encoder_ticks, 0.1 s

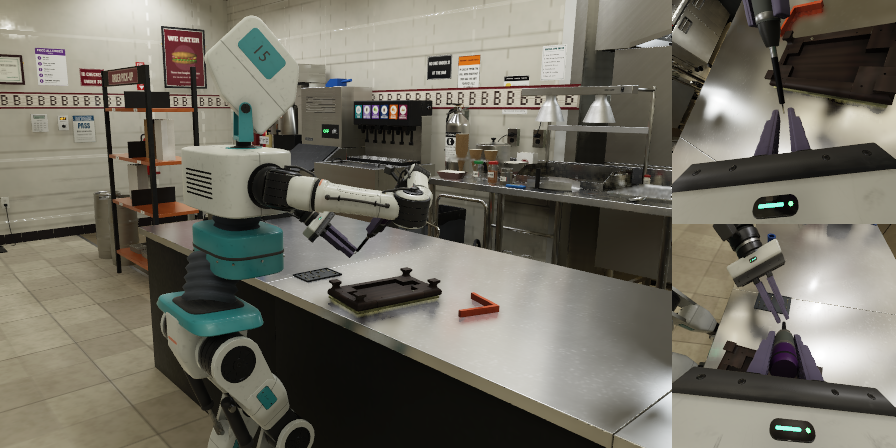R joints 78 48 -74 96 -65 66 -50, 490 -75 209, 0 70 -71, 100 2 3, 33. L joints 66 48 -87 126 -148 50 19, 481 40 112, 57 -50 -65, -82 -40 -41, 16. Torso joints 327. Base. Camera -669 -1424 588, 58 79 -20, 80 -60 0
2939,2593,1211,3138,1306,2803,1477,33,2800,2597,1054,3482,361,2617,2261,16,327,0,0,2048

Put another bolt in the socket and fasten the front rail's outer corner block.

2958,2617,1207,3168,1292,2810,1526,0,2826,2616,1046,3490,426,2630,2225,16,327,0,0,2048
